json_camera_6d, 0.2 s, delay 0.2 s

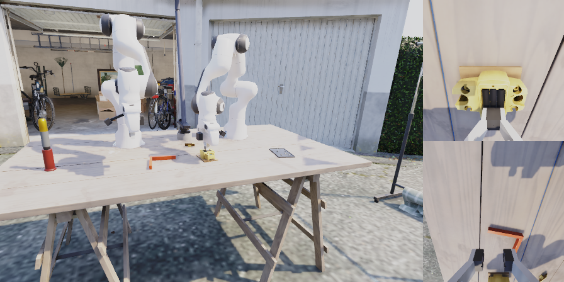R -352 -26 1079, -2 96 27, -42 -25 87, 25. L -26 33 1279, -2 96 28, 43 26 -86, 0. Camera 448, 2 -96 -28
{"right": {"position": [-0.352, -0.026, 1.079], "rotation": [-0.905, 0.093, -0.415, -0.424, -0.254, 0.869], "gripper": 0.025}, "left": {"position": [-0.026, 0.033, 1.279], "rotation": [0.900, -0.103, 0.423, 0.435, 0.258, -0.863], "gripper": 0.000}}

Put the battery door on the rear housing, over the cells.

{"right": {"position": [-0.286, -0.026, 1.132], "rotation": [-0.834, 0.128, -0.536, -0.551, -0.237, 0.800], "gripper": 0.078}, "left": {"position": [-0.011, -0.017, 1.227], "rotation": [0.934, 0.043, 0.354, 0.290, 0.485, -0.825], "gripper": 0.026}}
